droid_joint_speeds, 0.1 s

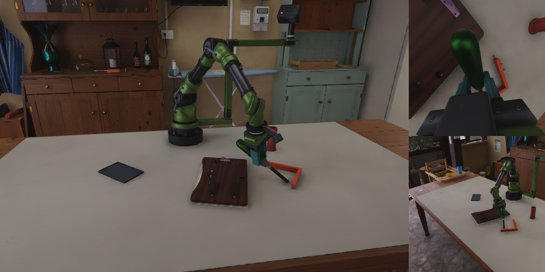R joints -31 39 -11 88 5 75 128, 394 237 70, -22 21 -95, -60 74 30, 33. Camera 1257 -93 507, -92 14 -36, 15 99 0

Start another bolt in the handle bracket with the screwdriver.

[-0.01, -0.14, -0.03, 0.05, -0.07, 0.11, -0.01, 1.00]
